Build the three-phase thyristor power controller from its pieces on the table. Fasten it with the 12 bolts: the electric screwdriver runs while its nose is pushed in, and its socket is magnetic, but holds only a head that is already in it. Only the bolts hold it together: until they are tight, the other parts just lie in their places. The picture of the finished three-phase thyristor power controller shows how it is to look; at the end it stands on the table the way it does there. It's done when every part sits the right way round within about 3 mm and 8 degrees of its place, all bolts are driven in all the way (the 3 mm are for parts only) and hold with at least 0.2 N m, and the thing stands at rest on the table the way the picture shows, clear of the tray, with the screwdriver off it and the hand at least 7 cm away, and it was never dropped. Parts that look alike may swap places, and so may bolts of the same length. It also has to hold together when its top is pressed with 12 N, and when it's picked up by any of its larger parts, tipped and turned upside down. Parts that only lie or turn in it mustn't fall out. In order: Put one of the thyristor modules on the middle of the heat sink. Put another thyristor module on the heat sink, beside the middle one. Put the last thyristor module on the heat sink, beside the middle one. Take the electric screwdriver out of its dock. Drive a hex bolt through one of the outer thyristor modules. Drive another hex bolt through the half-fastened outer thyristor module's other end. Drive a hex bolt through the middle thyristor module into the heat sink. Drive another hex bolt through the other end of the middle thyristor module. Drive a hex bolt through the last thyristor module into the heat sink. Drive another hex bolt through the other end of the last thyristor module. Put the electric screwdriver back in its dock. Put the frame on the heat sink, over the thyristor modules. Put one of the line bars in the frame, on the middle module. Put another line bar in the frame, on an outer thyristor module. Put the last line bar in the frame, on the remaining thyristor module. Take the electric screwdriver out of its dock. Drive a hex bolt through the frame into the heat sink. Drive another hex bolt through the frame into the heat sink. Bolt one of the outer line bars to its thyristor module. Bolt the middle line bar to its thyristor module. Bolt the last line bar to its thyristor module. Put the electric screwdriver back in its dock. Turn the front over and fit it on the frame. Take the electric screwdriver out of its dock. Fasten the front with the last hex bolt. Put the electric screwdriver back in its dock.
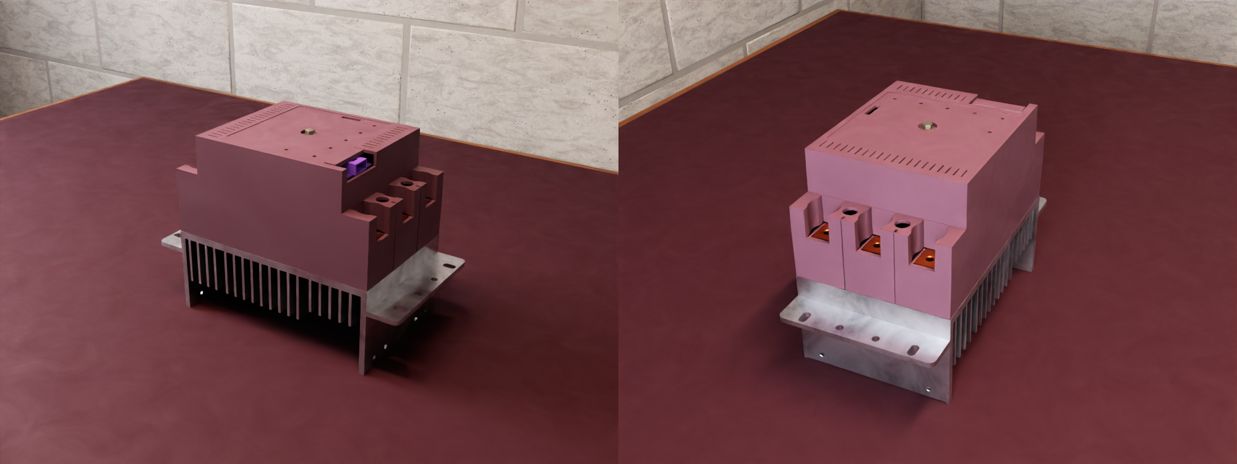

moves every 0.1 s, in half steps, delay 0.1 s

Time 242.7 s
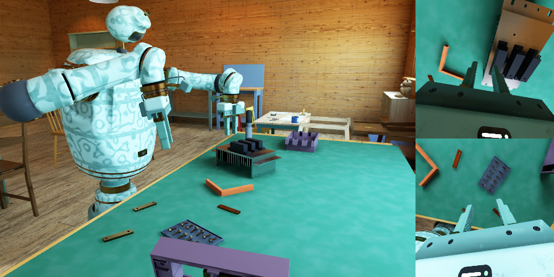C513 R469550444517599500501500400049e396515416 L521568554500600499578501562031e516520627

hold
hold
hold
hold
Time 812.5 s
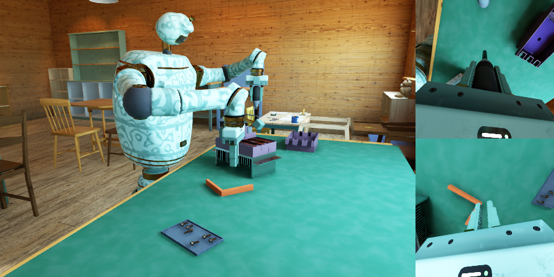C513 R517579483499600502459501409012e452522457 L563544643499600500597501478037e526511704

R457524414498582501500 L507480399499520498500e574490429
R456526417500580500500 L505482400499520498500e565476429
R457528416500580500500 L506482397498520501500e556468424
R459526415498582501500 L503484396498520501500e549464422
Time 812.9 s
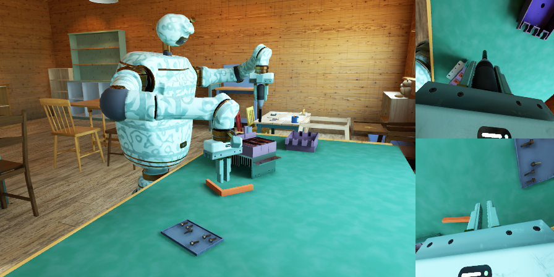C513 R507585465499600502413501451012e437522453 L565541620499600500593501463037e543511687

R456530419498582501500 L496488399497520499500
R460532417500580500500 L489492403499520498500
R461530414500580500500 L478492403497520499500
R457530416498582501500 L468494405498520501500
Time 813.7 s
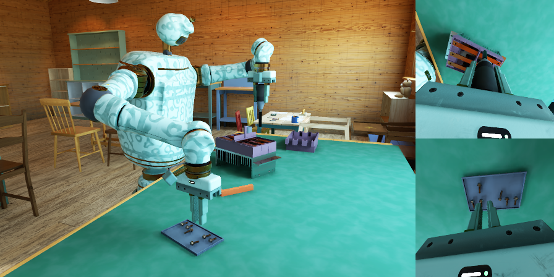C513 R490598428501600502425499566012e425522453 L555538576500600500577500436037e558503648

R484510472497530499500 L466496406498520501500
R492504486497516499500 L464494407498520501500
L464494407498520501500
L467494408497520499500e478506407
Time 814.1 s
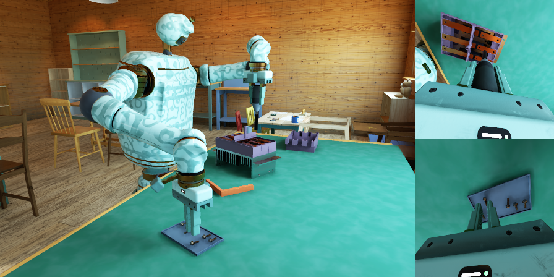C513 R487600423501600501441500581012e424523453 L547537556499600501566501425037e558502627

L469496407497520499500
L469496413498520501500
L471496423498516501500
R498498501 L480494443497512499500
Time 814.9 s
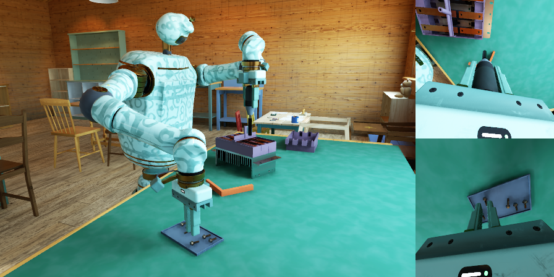C513 R487600423501600501441500581012e424522453 L538536529500600500550500413037e546502598

hold
L499498503
hold
hold
hold
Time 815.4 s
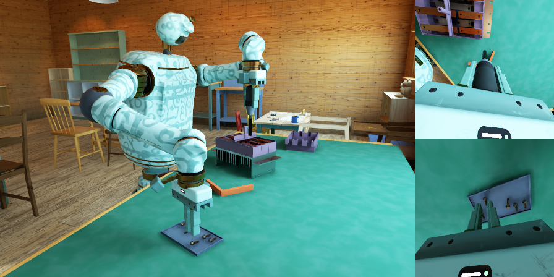C513 R487600423501600501441500581012e424522453 L538536529500600500550500413037e546503598

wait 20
R501500502
R502504504
R502510506
R505518507
R505524507
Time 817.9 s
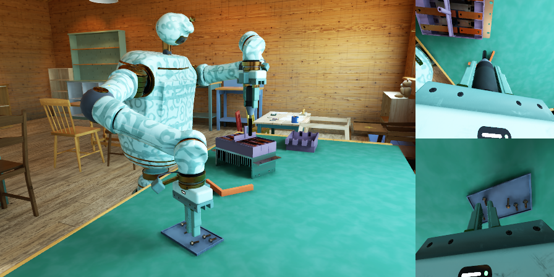C513 R487602423501600501441500581012e425523453 L538536529500600500550500413037e546503598

R505524507
R504522505501498502500
R503516501
R500510500
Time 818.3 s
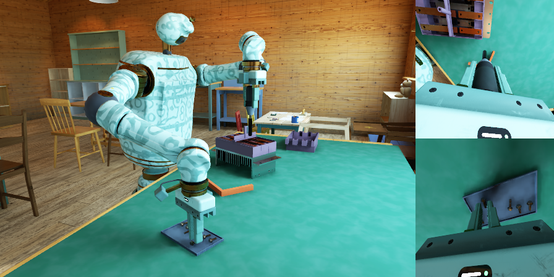C513 R489607424500600501440499580012e428525454 L538536529500600500550500413037e546503598

R499504503
R499502503
hold
hold
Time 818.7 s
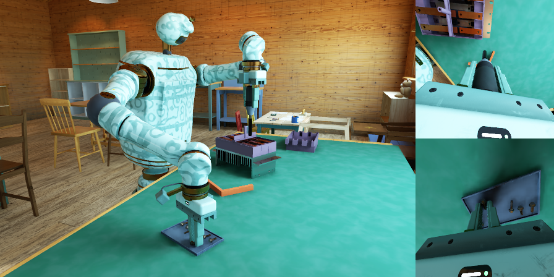C513 R489609424500600501440499580012e428526454 L538536529500600500550500413037e546503598

R500498500499500498488
hold
R498498501
hold
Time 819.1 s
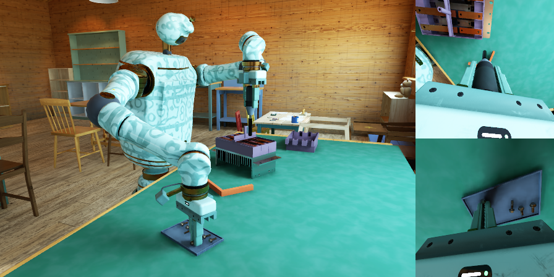C513 R489609424501600501440500580004e428526454 L538536529500600500550500413037e546503598

hold
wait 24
R499494503
R499486503
R502476510501494497500
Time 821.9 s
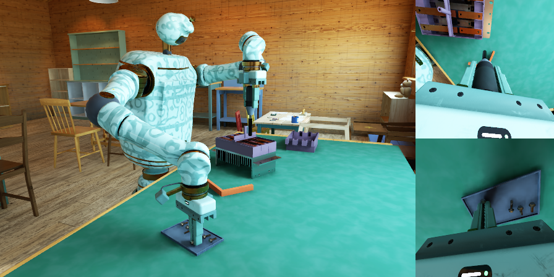C513 R489608424501600501440500580004e428526454 L538536529500600500550500413037e546503598

R509468522501482493500
R518464538503470486500
R526464556506456478500
R533468571505444472500
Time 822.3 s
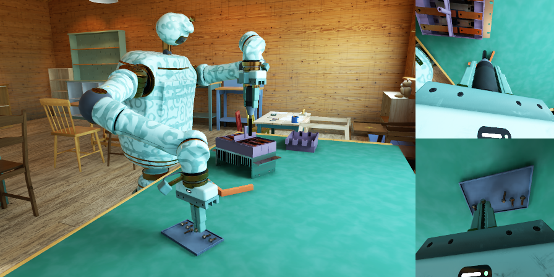C513 R492602431509600503427504568004e424523453 L538536529500600500550500413037e546503598

R538474577501438467500
R538478579498436466500
R538476577493438464500
R538474577490440461500
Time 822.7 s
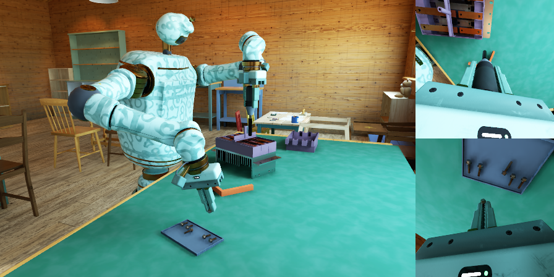C513 R500596447529595511407525528004e417521454 L538536529500600500550500413037e546503598

R536474578487440460500
R536474578485442459500
R536474578480444459500
R538474579477446457500
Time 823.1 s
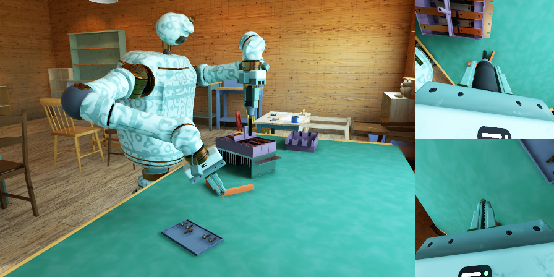C513 R508590464550585518417553483004e412520455 L538536529500600500550500413037e546503598

R538472579475448456500
R537472580470450454500e506504499
R534474579467454453500
R533472577467458453500
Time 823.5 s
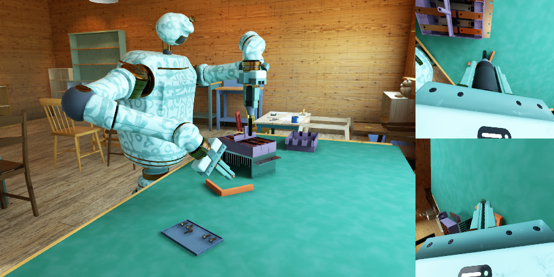C513 R517585481568569524453567442004e412521455 L538536529500600500550500413037e546502598

R533472577464460452500
R534470579462462451500
R533468577459466450500
R532468575456472449500
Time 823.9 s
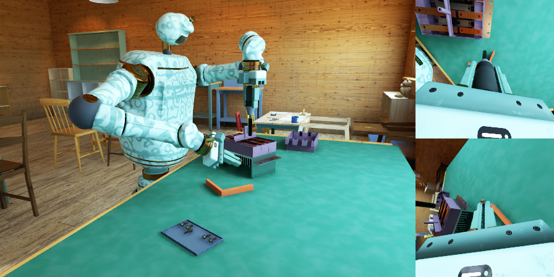C513 R525579498581550530497555416004e415527455 L538536529500600500550500413037e546503598

R532470574456476449500
R534474570457480451500
R535476567459484455500
R536480559466488462500
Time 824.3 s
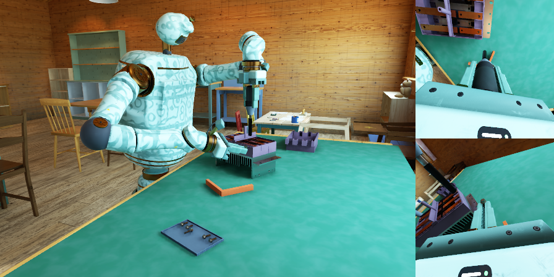C513 R533573514591528532527520406004e420544460 L538536529500600500550500413037e546503598

R537488545476494475500
R530494529486498487500
R522498515
R511500506
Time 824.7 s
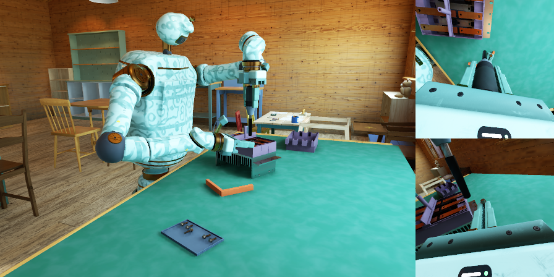C513 R540571522593518532533499406004e427555466 L538536529500600500550500413037e546502598

R504500500
hold
hold
hold
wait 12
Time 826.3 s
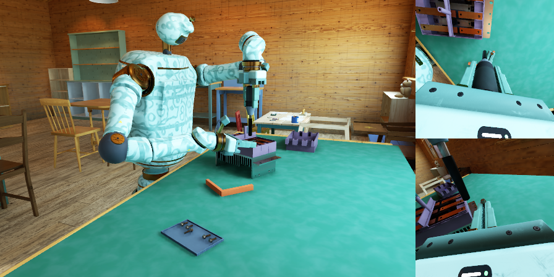C513 R542571523593518532533499406004e429556466 L538536529500600500550500413037e546503598

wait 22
L502498495500506500500
L505498487498514501500
L508500477498522501500
L510504472499528498500
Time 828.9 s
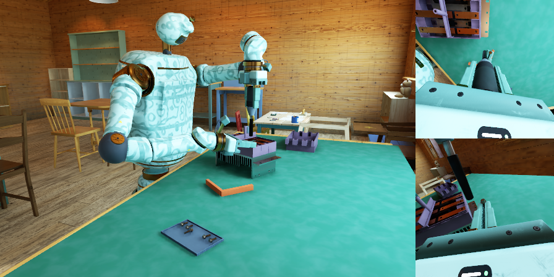C513 R542571523593518532533499406004e429556466 L539537527499600500543500410037e545503596

L506504478499522498500
L504502489499512498500
R499498503 L503500497e499498498
hold
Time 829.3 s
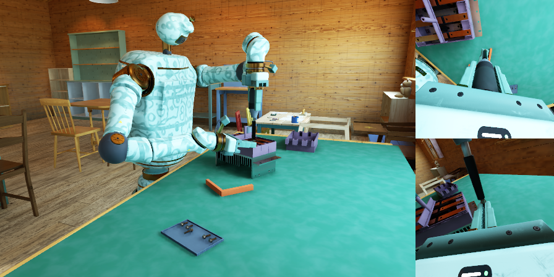C513 R542571523593518532533499406004e429556466 L540538523500600500530500405037e542506592

hold
hold
hold
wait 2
R498498501
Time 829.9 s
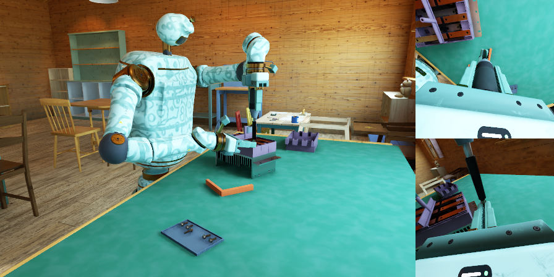C513 R542571523593518532533499406004e429556466 L541538523500600500530500405037e542505592

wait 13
L498498501
L498500501
L498502501
L498504501500502500500
L498504501500508500500
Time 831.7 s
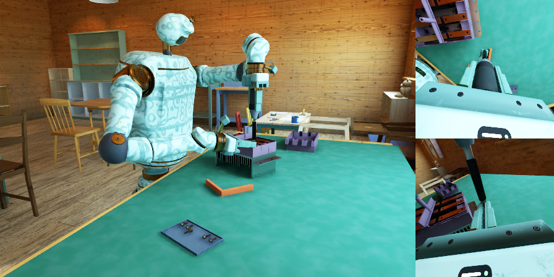C513 R542571523593518532533499406004e429556466 L540539523500600500530500405037e542506592

L499502503500516500500
L499500503500524500500
L498500501498530501500
L498498501501532502500e500498500
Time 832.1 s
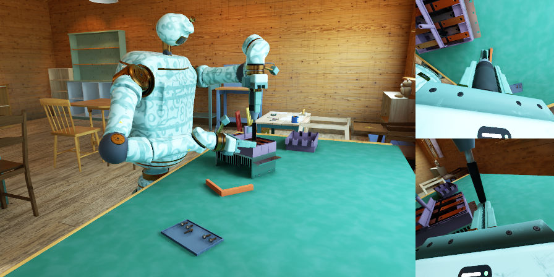C513 R542570523593518532533499406004e429556466 L541540523500600500519500402037e542508592

L498498501501530502500
L498498501500524500500e499496503
L498496501500518500500
L499496503500510500500
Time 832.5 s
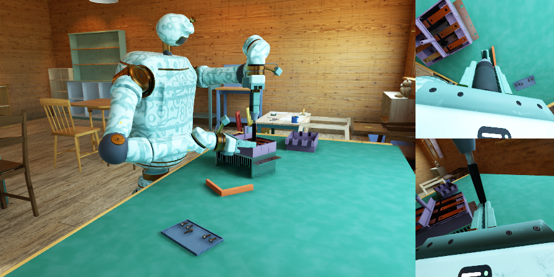C513 R542571523593518532533499406004e429556466 L541540523500600500497500400037e542508592

L498498501
hold
hold
hold
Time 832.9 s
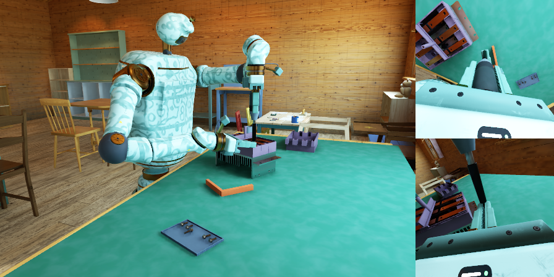C513 R541571523593518532533499406004e429556466 L541540523500600500493500400037e542508592

hold
hold
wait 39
R500500500500498500514
R500500500500498500510
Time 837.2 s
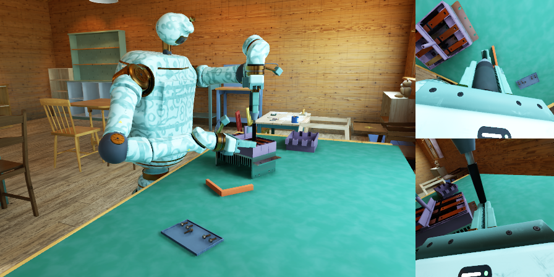C513 R541571523593518533533499406005e429556466 L541540523500600500493500400037e542508592

R499500503500500500500
hold
R496498502
R492498497
